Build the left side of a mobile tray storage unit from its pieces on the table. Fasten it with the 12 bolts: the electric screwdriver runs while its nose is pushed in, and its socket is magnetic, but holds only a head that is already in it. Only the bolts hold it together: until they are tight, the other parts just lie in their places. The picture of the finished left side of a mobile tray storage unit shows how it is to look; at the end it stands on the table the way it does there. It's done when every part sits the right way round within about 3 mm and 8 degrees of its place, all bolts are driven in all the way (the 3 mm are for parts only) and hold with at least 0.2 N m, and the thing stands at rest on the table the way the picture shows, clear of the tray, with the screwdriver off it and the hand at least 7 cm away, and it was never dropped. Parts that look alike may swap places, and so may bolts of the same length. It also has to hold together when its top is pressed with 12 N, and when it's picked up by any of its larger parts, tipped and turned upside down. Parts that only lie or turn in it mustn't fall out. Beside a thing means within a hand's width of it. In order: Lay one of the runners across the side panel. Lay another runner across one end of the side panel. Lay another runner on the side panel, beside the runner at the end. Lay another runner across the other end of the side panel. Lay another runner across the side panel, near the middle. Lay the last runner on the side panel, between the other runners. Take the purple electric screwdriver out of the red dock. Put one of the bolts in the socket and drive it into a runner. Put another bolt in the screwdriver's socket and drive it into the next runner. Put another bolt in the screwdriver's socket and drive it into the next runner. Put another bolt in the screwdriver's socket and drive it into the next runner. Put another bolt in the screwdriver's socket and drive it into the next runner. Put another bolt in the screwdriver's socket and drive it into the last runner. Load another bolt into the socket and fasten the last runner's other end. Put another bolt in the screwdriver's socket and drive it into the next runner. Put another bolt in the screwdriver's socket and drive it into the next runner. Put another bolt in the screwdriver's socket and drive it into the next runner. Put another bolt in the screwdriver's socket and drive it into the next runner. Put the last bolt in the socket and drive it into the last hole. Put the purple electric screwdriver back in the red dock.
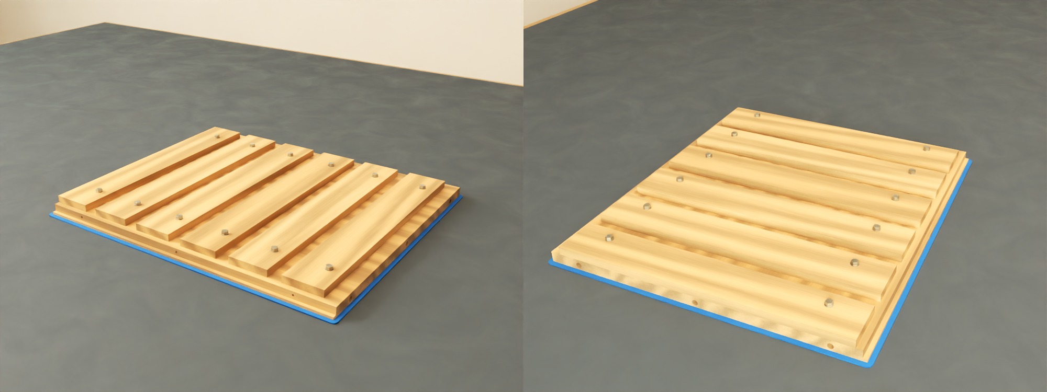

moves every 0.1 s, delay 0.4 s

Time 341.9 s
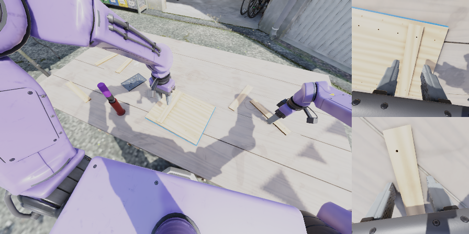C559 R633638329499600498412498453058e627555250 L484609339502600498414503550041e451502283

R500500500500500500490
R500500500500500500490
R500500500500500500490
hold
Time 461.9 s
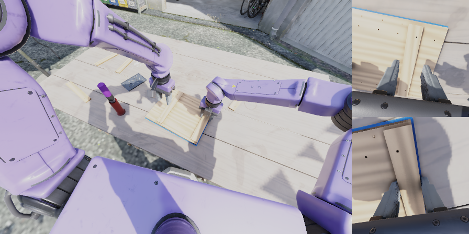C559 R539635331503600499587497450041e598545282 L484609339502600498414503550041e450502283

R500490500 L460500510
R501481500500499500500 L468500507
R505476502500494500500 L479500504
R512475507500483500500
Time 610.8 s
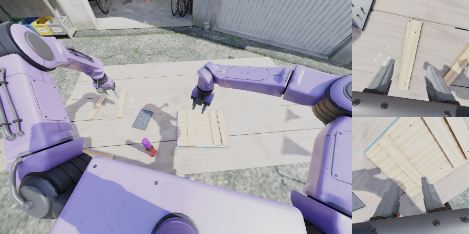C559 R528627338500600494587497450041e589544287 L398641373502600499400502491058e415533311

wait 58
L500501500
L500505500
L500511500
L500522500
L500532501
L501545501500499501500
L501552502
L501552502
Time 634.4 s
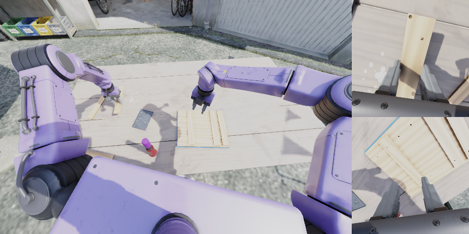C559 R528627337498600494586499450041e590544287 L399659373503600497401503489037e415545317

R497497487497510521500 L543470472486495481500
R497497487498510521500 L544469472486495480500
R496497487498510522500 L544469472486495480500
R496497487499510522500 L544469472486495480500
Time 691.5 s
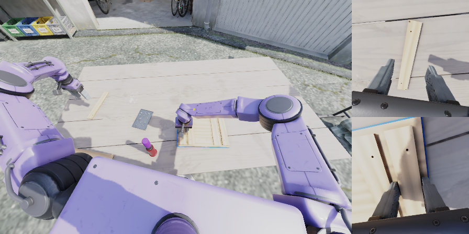C559 R510670327497600499400497502041e574570296 L353640370502600498402502518058e388552302

R499502500 L500515501
R499501500 L500524500
R499498500 L501535500
R499495500 L501543501501500500500
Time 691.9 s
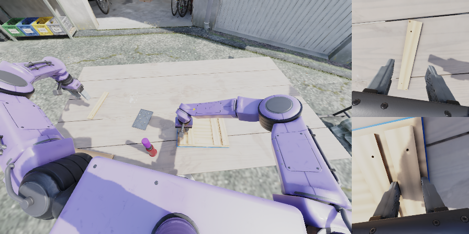C559 R510670327498600499400498502041e574570296 L353641370502600498402502518058e389552302

R500489500 L501547502
R500482500500500500500 L501547502
R500470500 L500542501
R500459500 L500536501
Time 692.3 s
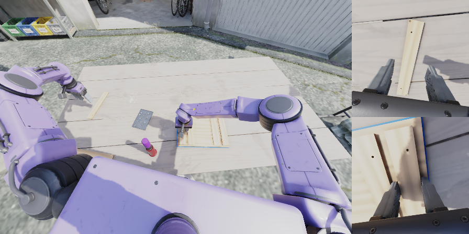C559 R510669326497600499400497502041e574569296 L354651370502600498402502518058e390558304

R500450500 L500528501
R501449500 L500521500
R500457499 L500514500
R501469500 L500509500
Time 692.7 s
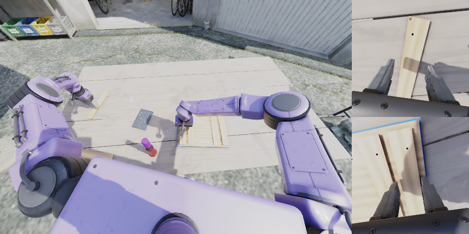C560 R510661326497600500400497502041e576564295 L354666370502600498402502518058e393571308

R500483499
R500492500
hold
hold
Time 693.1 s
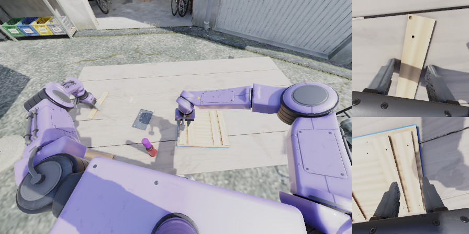C559 R510646327497600500400497502041e579555294 L354671371502600499402502518058e395577309

hold
L500500500500500500460
L500500500500500500460
L500500500500500500460
L501500499500500500490
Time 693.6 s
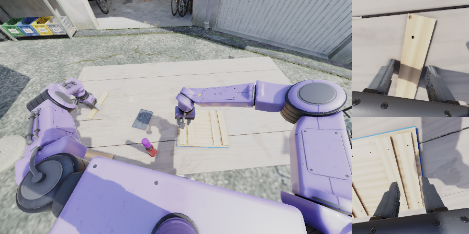C559 R510644326497600499400497502041e579554293 L354672371502600499402502518058e395577309

L501500499500500500490
L501500499500500500490
hold
L500500500
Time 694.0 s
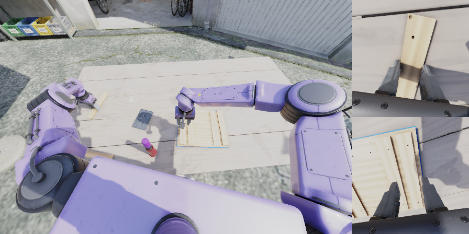C559 R510644327497600499400497502041e579554294 L354672371502600499402502518037e395578309

hold
hold
hold
hold
hold
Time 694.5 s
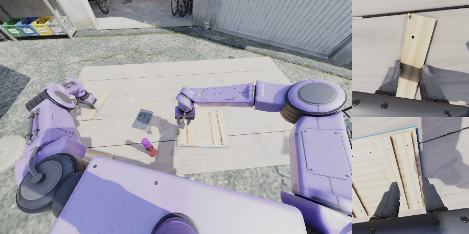C559 R510644326497600499400497502041e579554293 L354672371502600499402502518037e395577309

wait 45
L500499499
L500497499
L500494499
L500488500
L500483500
L500478500
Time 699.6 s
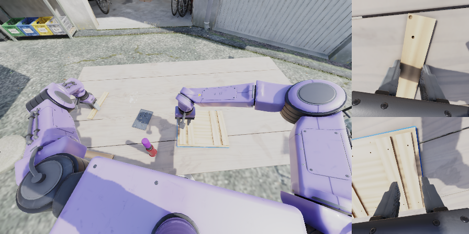C559 R510644326497600499400497502041e579554293 L354672370502600499402502518037e395577308

L500476499
L501477500
L501481499
L500486500
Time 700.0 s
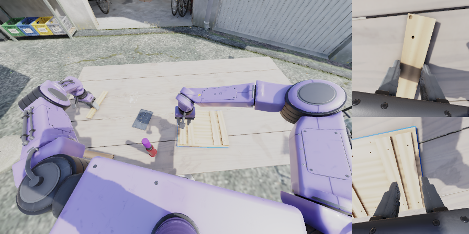C559 R510644326497600499400497502041e579554293 L354667370501600499402502518037e393572308

L500491500
hold
hold
hold
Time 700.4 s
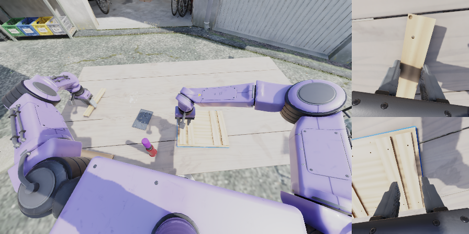C559 R510644327497600499400497502041e579554294 L354660370501600499402502518037e391565307

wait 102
R501500500501499500500 L502499499
R502500501501498499500 L506498498499500499500
R503500502503496497500 L514496496497499498500
R505499503505493495500 L524494494494499496500
R506499504508489493500 L535492492491498494500
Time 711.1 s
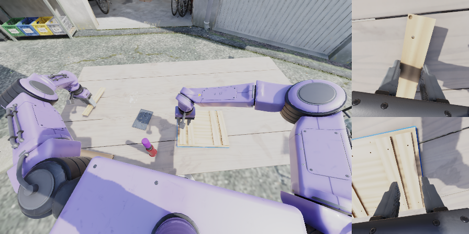C559 R510644326497600499400497502041e579554293 L354659370502600499402502518037e391564306

R508498505510486492500 L545489490488497492500e505489503
R509498506512484491500 L552487488487497490500
R510497507513483491500 L557485487486497489500
R509498507513482491500 L558485487486497489500
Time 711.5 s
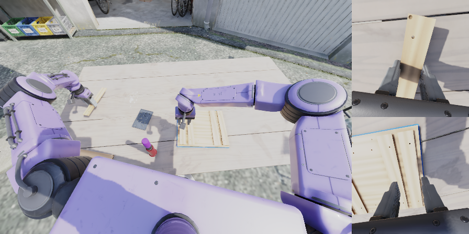C559 R511644327500600503400501496041e578552293 L359658369504600495402505517037e392561307

R509497508514482492500 L559484488486497489500
R508497508515483493500 L559485489486496489500
R508497508515483493500 L559485489486497489500
R507497508515483494517 L558485488486496488500
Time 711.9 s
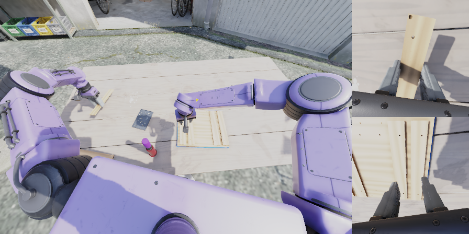C559 R514643330509598517403512479041e575547293 L376655366515597481402517512037e394557308

R507496508515483495500 L558484487486497488500
R507496508516483496500 L557484487486496488500
R507496508516482497500 L558484487486497488500
R507497507516482497500 L558484487486497488500
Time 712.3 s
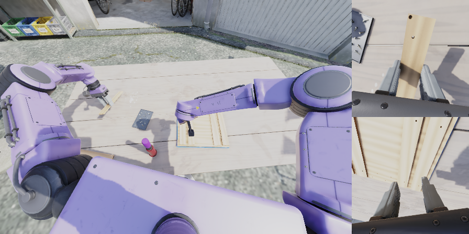C559 R517643332511593536411525463041e573542291 L395650362527591467405530505037e398555310

R506496507516483498500 L558484488487497488500
R505496507516483499500 L557484488487496488500
R505495507517483500500 L557484489487496487500
R505495506517483501500 L557483489487496487500
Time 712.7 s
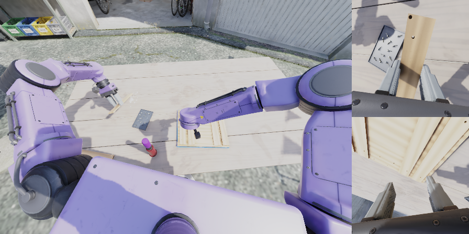C559 R519641336506584554421537451058e574538290 L414645358540580455409542495037e402554313

R504495506516482502500 L558483490487496487500
R504495506516482502500 L558483490488496487500
R503495505516482503500 L557483490488496487500
R503495505516483504500 L557483490488496487500
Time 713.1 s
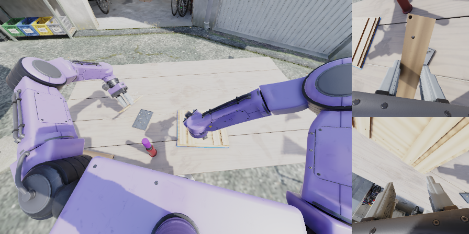C559 R521640338495572569432548445058e577537289 L433640354551567446416553485037e405554315

R503495504516483505500 L557483490488497487500
R503495504515483506500 L557483490488497487500
R503494504515482507500 L557483490488496487500
R503494504515482508500 L556483490488496487500
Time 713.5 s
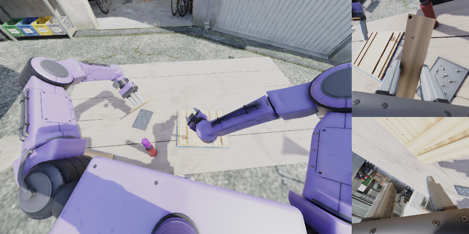C559 R522638340479558578442557442058e583540288 L452634350562550440425561474037e409556317

R504494503515482508500 L556483490489496486500
R504494502515482509500e534528488 L555483491489496486500
R504495501514482509500 L554483491489496486500e512515506
R504495501513482510500e525527488 L551484492489496488500
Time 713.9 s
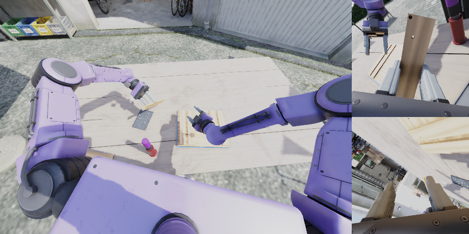C559 R523636342459543581450563441058e593546286 L471629347570532437436567462037e413558319

R504495501513483510500 L545486492491497489500
R504495501511484510500 L536489494493497491500
R503494501510485510500 L525490496495498493500e510505503
R503496500507488508500 L515494498
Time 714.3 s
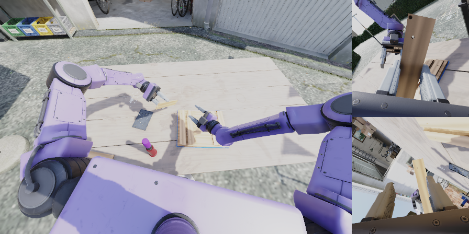C559 R524636343440524576455568443058e603556282 L489625344576513436448570451037e417564321

R502498499505491506500
R501498499503495503500
hold
hold
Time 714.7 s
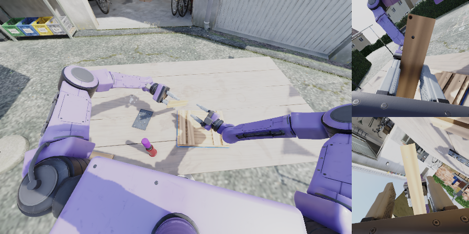C559 R525632343425507566457571443058e606561281 L501619342579500438456571444037e421566322

hold
hold
hold
hold
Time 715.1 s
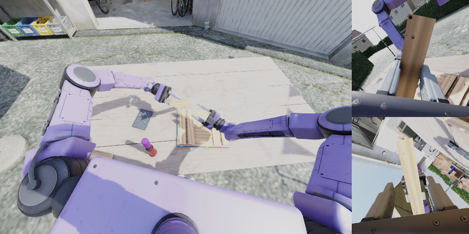C559 R526632343421502561458571443058e606562281 L502619342579499438457571444037e421565323

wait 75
R497499502
R492498505
R483497510501499501500
R475496514
R469495517
R468495518
R472496516
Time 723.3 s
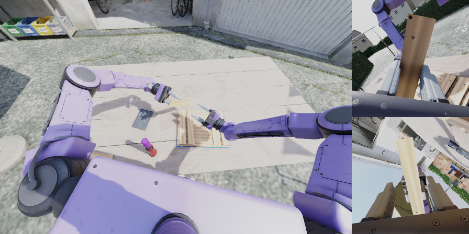C559 R524631344421502561458571443058e604562282 L502619342579499438457571444037e421565323

R478498513
R485499509
R491500507
hold
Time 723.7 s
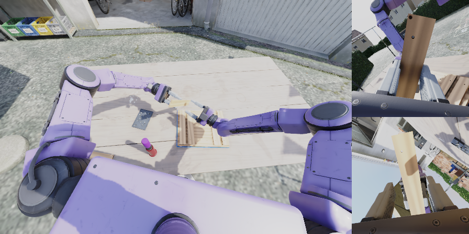C559 R514630349420501561458571444058e597563287 L502619342579499438457571444037e421565322

hold
hold
R500500500500500500460
R500500500500500500460
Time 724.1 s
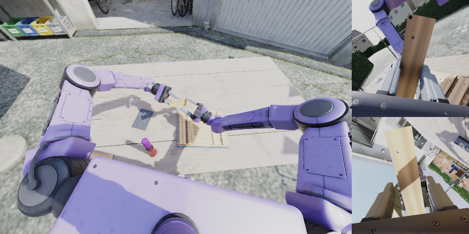C559 R509629353420501561458571444058e594564289 L502619342579499438457571444037e421565322

R500500500500500500460
R500499500500500500490
R500499500500500500490
R500499500500500500490
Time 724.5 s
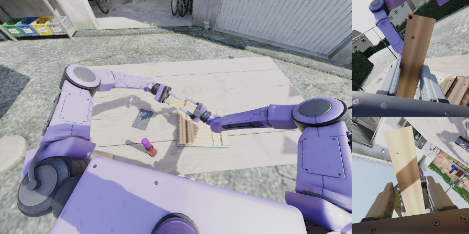C559 R509630353421501561458571444041e594564289 L502619342579499438457571444037e421565323

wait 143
L500500500500500500527
hold
hold
hold
R500499499 L500500501
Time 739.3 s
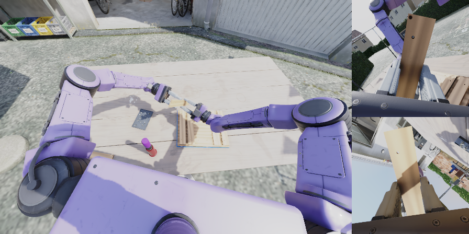C559 R509629353421501561458571444037e594564289 L502619342579499438457571444037e421565322

R501496498 L498500502
R503490497 L494500506
R506483495 L488500510
R508476494 L482500515
R508473493e515480489 L476500518
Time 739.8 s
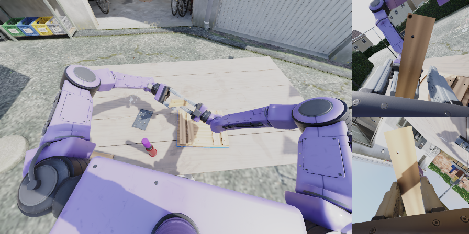C559 R509629353421501561458571443037e594564289 L502619342579499438457571444064e421566323

R507474493 L474499519
R506480495 L476499519
R504488497 L480500515
R502494499 L486500511
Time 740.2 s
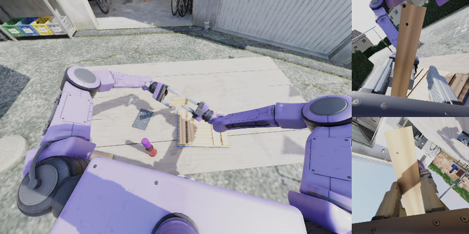C559 R511623351421501561458571443037e597558286 L497619346579499438457571444064e420568322

L491500506
R500499500 L496500503
hold
hold
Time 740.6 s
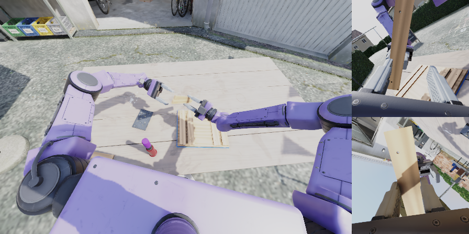C559 R513618350421501561458571443037e600555284 L489619352579499438457571444064e420571322

L500500500500500500494
hold
hold
hold
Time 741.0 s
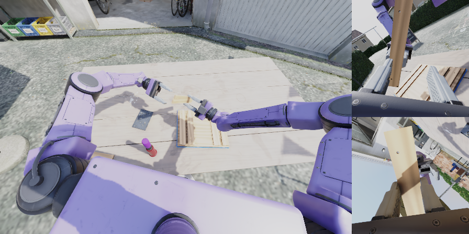C559 R513618350421501561458571443037e600555284 L488620353579499438457571444064e420572322

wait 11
L499500499
L495503497502500499500
L488508493504500498500e487503496
L480513488508501497500e479504493
L471519483512502497500e471506489
L464521478516503496500e466505485
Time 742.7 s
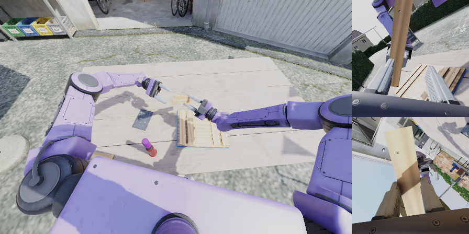C559 R513618350421501561458571443037e600555284 L488620352579499438457571444058e420572322

L458525472520504494500e460505481
L453528467524506493500e456505476
L448530463529507492500e452505470
L444529461533509492500e449503463
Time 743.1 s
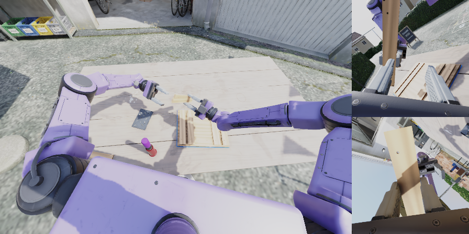C560 R513617350421501561458571443037e600554283 L481623349578502438459577451058e411572319

L441529460538512492500e449501456
L438530460542515493500
L436528463546517494500e452497444
L434526466549520495500
